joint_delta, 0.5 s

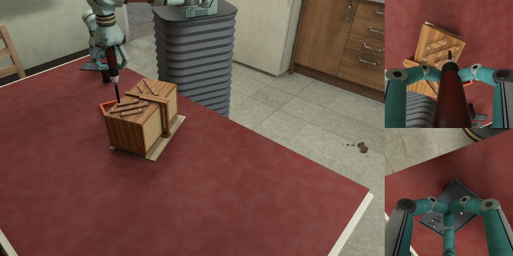R joints 63 37 -80 91 -147 108 132, 496 -228 45, -5 -8 -100, 40 91 -10, 0, tips 0 -8 131, 7 3 132, -7 4 132. L joints 119 58 -117 61 -116 116 -29, 522 547 348, 1 2 -100, 99 17 1, 26, tips 0 23 132, 18 -9 132, -17 -8 132. Torso joints 398. Base. Camera 634 1547 835, -29 -74 -61, -93 37 -1

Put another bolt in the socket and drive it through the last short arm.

R523442531437659529326500t500501500i496498498m503499498 L480473570709508489750485t500485491i481512484m517509487 B500500500
